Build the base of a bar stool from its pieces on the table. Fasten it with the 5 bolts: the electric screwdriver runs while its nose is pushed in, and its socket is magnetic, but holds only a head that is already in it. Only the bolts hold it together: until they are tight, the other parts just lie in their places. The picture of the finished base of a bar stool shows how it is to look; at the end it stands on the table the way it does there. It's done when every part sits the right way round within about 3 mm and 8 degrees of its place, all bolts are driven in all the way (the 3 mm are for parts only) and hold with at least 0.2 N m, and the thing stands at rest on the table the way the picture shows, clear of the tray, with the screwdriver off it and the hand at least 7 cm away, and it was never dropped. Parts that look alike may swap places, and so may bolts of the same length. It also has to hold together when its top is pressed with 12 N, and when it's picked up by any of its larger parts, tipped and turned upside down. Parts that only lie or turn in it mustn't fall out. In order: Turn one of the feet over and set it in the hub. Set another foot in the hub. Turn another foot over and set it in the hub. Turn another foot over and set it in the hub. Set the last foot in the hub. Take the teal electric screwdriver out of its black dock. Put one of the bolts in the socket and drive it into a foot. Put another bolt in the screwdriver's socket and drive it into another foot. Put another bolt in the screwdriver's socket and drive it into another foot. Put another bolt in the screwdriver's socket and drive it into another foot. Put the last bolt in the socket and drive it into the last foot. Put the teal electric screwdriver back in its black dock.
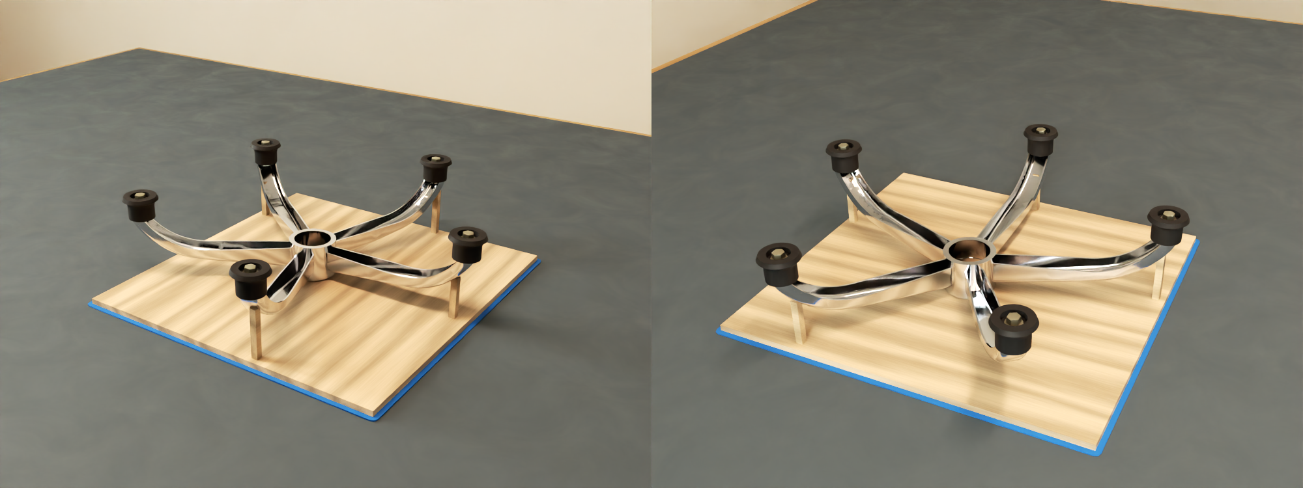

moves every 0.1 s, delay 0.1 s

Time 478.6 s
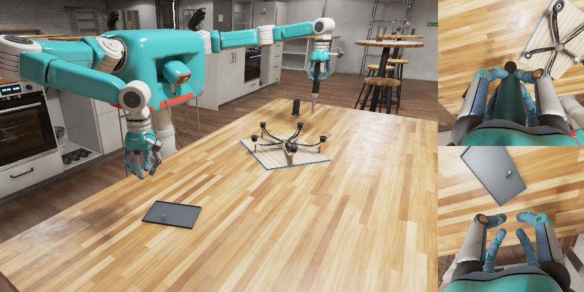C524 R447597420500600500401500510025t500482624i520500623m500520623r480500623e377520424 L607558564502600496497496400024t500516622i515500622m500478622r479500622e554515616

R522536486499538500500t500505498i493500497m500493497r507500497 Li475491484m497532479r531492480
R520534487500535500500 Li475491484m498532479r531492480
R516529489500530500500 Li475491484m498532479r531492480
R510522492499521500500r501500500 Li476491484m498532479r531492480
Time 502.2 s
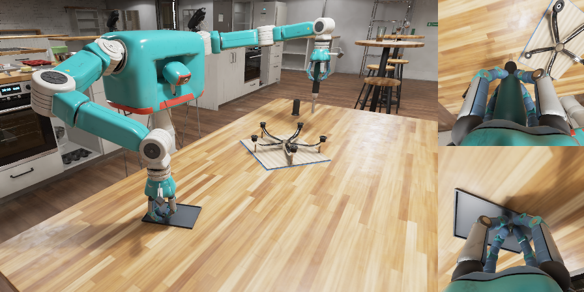C524 R459623408500600500417500555015t500486623i514500623m500514623r485500623e394540422 L607558564502600496497496400024t500516622i515500622m500478622r478500622e554516616

Rt500505500m500495500r505500500 Li474492481r530492481
Rt500505500i495500500m500494500r505500500 Li474492481r530492481
Rt500500499m500499500r501500500 Li474492481r530492481
Rt500504498i494500497m500494497r506500497 Li474492481r530492481
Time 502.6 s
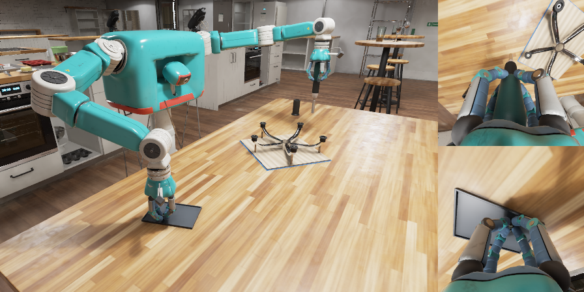C524 R459623408500600500417500555008t500490624i511500624m500511624r489500624e394540422 L607558564502600496497496400024t500516622i515500622m500478622r478500622e554516616

Rt500505497i494500496m500493496r507500496 Li474492481r530492481
Rt500505498m500493496 Li474492481r530492481
Rt500504498 Li474492481r530492481
Li474492481r530492481
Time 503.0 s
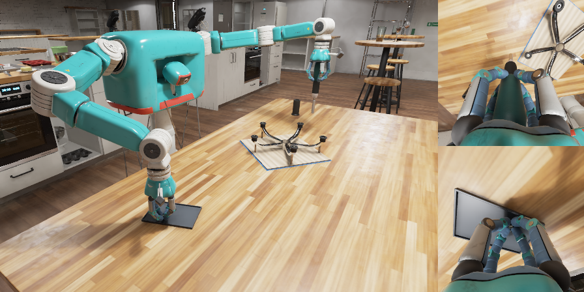C524 R459623408500600500417500555007t500490623i510500623m500510623r490500623e394540422 L607558564502600496497496400024t500516622i515500622m500478622r478500622e554516616

Rm500494497 Li474492481r530492481
Li474492481r530492481
Li474492481r530492481
Li474492481r530492481
Li474492481r530492481
Li474492481r530492481
Li474492481r530492481
Li474492481r530492481
Li474492481r530492481
Li474492481r530492481
Li474492481r530492481
Li474492481r530492481
Li474492481r530492481
Li474492481r530492481
Li474492481r530492481
Li474492481r530492481
Li474492481r530492481
Li474492481r530492481
Li474492481r530492481
Li474492481r530492481
Li474492481r530492481
Ri495499498r506499497 Li474492481r530492481
Ri495499498r506499497 Li474492481r530492481
Ri495499498r506499497 Li474492481r530492481
Ri495499497r506499497 Li474492481r530492481
Ri495499497r506499497 Li474492481r530492481
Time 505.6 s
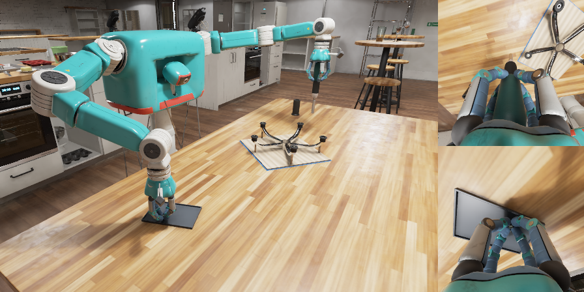C524 R459623408500600500417500555007t500490623i510500623m500510623r490500623e394540422 L607558564502600496497496400024t500516622i515500622m500478622r478500622e554516616

Ri495499497r506499497 Li474492481r530492481
Ri495499498r506499497 Li474492481r530492481
Ri495499498r506499497 Li474492481r530492481
Ri495499498r506499497 Li474492481r530492481
Ri495499498r506499497 Li474492481r530492481
Ri495499497r506499497 Li474492481r530492481
Ri495499497r506499497 Li474492481r530492481
Ri495499497r506499497 Li473492481r530492481
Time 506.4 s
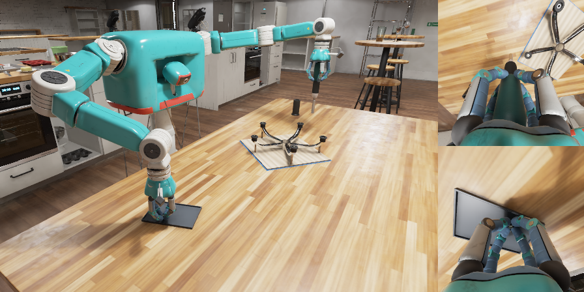C524 R459623408500600500417500555007t500490623i510500623m500510623r490500623e394540422 L607558564502600496497496400024t500516622i515500622m500478622r478500622e554516616

Ri495499498r506499497 L498496500i473492481r530492481
R500496501i495499498r506499497 L497493498i474492481r530492481
R501491504500499499500i495499498r506499497 L493488495499502500500i474492481m500533478r530492481
R505486509500495499500i495499498r506499497 L484484488496505499500i474492481r530492481
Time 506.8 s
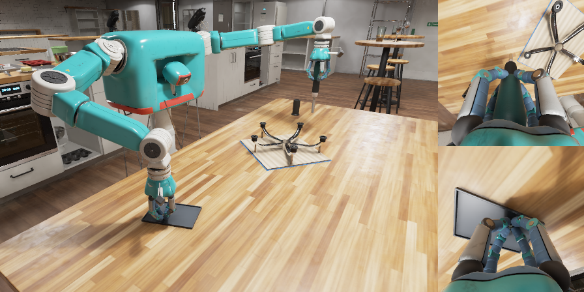C524 R459622408500600500417500555007t500490623i510500623m500510623r490500623e394540422 L607556563502600496496496400024t500516622i515500622m500478622r478500622e554515615

R508484515500490500500i495499498r506499497 L474483482494507499500i473492482m500532479r530492481
R512485522500482500500i495499498r506499497 L465488475491511499500i473492482r530492481
R514489527500474500500i495499497r506499496 L460496471489514498500i473492481r530492481
R514493528500468500500i495499497r506499497 L457503471487515498500i473492481m500533478r530492481
